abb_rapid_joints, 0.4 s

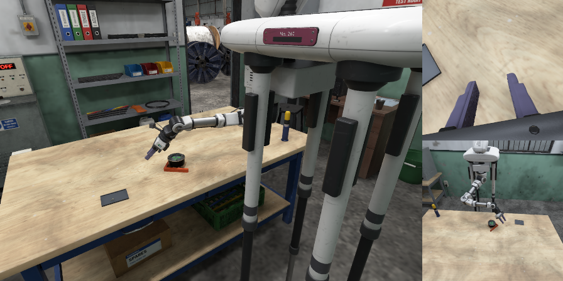R joints 37 66 -97 116 -133 54 28, 704 307 111, 38 59 -72, 83 -55 -1, 39. Torso joints 687. Base. Camera -361 636 678, 75 -50 -42, -56 -83 -2
MoveAbsJ [37.4,65.8,-96.8,116.1,-133.1,54.2,28.1], vmax, fine, tool0;
g_MoveTo 39.3;
Set_torso [686.6];
Set_base [0.0,0.0,0.0];

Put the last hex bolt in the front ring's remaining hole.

MoveAbsJ [24.3,63.2,-91.3,113.3,-143.4,73.1,49.9], vmax, fine, tool0;
g_MoveTo 46.8;
